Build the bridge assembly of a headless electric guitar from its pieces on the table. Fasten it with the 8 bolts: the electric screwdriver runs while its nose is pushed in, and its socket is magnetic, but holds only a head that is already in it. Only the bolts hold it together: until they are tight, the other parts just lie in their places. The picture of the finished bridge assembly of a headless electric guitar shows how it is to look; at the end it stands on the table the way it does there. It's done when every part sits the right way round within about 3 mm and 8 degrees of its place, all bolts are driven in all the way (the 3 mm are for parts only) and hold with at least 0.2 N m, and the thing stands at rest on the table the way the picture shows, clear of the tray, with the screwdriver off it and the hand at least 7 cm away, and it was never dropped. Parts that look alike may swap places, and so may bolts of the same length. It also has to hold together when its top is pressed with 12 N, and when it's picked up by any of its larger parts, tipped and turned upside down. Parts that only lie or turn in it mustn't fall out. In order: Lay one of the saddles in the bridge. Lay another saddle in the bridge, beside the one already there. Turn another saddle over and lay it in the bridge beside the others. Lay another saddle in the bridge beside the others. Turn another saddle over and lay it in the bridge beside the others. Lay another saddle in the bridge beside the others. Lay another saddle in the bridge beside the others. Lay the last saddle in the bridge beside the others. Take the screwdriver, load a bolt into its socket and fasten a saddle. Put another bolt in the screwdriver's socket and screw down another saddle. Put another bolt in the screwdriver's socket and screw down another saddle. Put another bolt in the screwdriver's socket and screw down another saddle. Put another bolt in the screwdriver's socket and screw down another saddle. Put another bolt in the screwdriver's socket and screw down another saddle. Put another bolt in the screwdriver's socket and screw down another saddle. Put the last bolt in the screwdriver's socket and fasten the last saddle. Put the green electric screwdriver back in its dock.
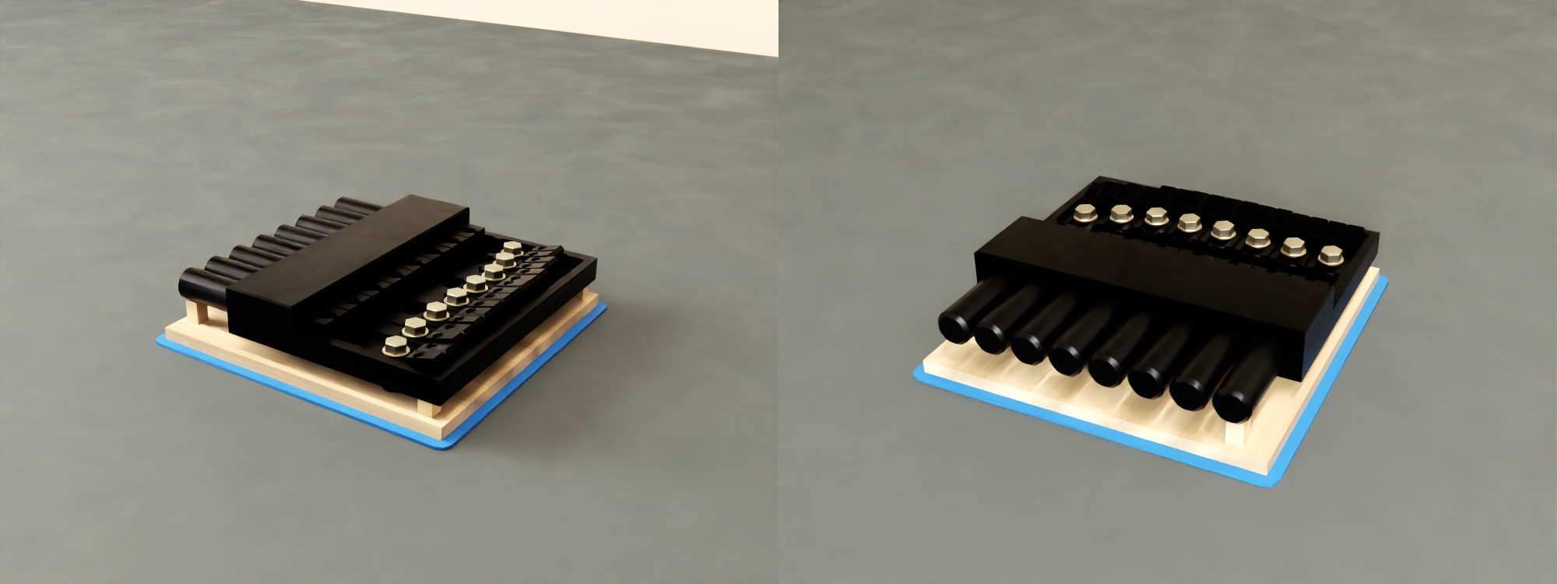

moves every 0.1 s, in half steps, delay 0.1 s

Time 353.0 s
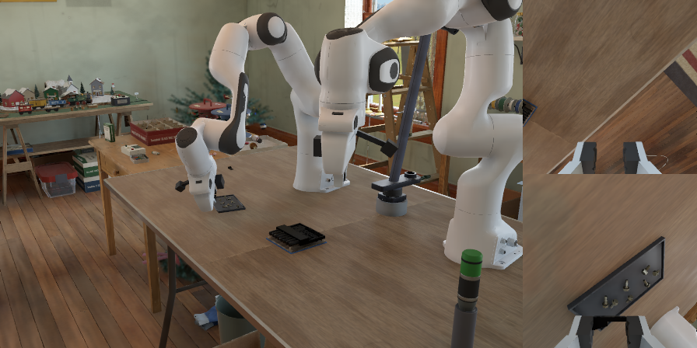C517 R458651656520584550497450586027e496518695 L536585493500600499471499404022e623499569

R548500408479452473500
R548502406479450473500
R550510406479448473500
R552518404481450475500
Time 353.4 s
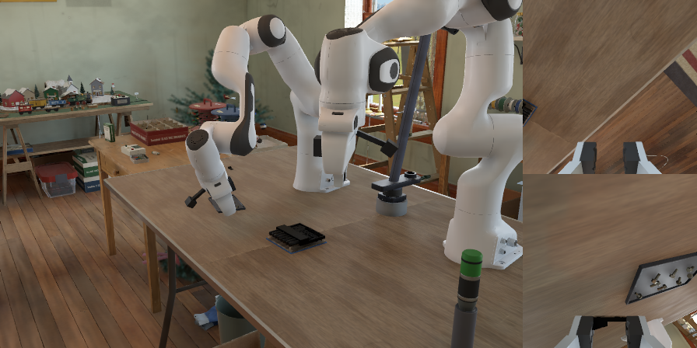C517 R468651636520587545456467584027e495521691 L536585493500600499471499404022e623499569

R552522402481450475500
R550520402481450475500
R544520412481454479500
R539522426485460483500
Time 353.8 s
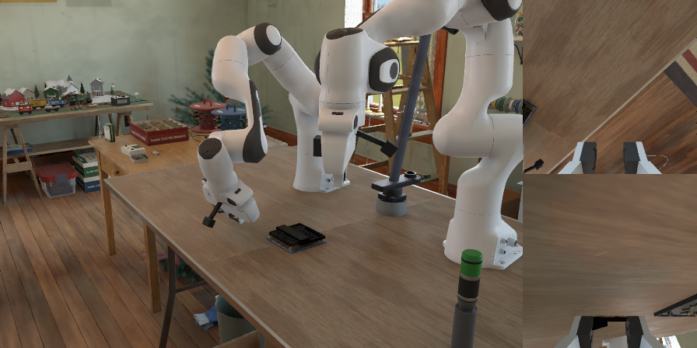C517 R478655616520589540424489564027e490529684 L536585493500600499471499404022e623499569

R530522445488472490500
R521522465492482494500
R511516484494492496500
R504512496
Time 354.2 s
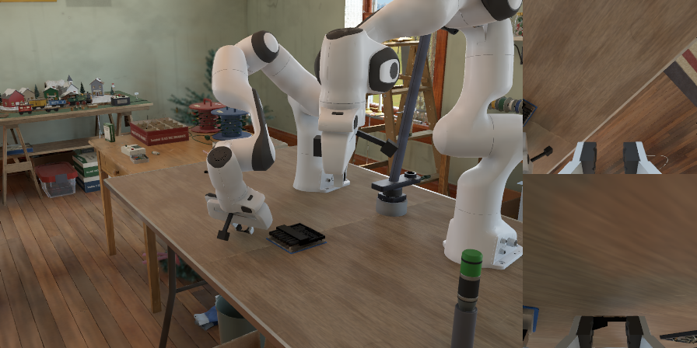C517 R484660605520591537412499548027e488536678 L536585493500600499471499404022e623499569

R500506500
R500504500
R500502500
R500502500500500500515
